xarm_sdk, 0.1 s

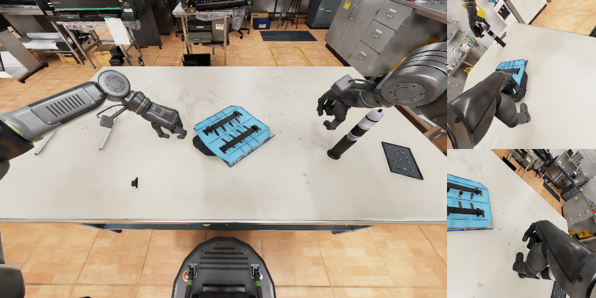R 500 -299 932, 0 0 -100, 100 0 0, 16, tips 17 26 106, 17 69 108, 6 43 74, -10 40 66, -21 39 60. L 503 183 841, 5 -7 -100, 13 99 -7, 16, tips 18 -25 107, 17 -68 108, 6 -44 74, -10 -41 66, -22 -39 60. Base. Camera 156 1 1253, 59 1 -81, 1 -100 0
right.set_servo_cartesian([499.6, -298.8, 932.1, -179.9, -0.2, 90.0])
right.set_gripper_position(138)
right.move_thumb(16.8, 25.5, 106.1)
right.move_index(17.1, 68.9, 107.7)
right.move_middle(6.0, 43.4, 74.0)
right.move_ring(-10.2, 40.1, 65.8)
right.move_little(-21.2, 38.8, 59.5)
left.set_servo_cartesian([503.0, 183.0, 840.7, -176.2, 3.3, 172.6])
left.set_gripper_position(140)
left.move_thumb(17.5, -25.2, 106.5)
left.move_index(17.0, -68.5, 108.2)
left.move_middle(6.1, -43.5, 74.2)
left.move_ring(-10.4, -40.6, 66.3)
left.move_little(-21.6, -39.0, 60.0)
base.move(0.0, 0.0, 0.0)

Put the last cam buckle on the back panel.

right.set_servo_cartesian([499.4, -298.9, 932.5, -179.9, -0.2, 90.0])
right.set_gripper_position(143)
right.move_thumb(16.7, 25.5, 106.1)
right.move_middle(5.7, 43.4, 74.1)
right.move_ring(-10.3, 39.9, 65.0)
right.move_little(-20.9, 38.7, 59.6)
left.set_servo_cartesian([463.2, 222.4, 839.8, -177.0, 4.1, 154.5])
left.move_thumb(17.4, -25.8, 106.6)
left.move_index(16.8, -68.5, 108.1)
left.move_middle(6.3, -43.4, 74.1)
left.move_ring(-10.4, -40.6, 66.4)
left.move_little(-21.5, -39.3, 59.7)
base.move(0.0, -0.1, 0.0)
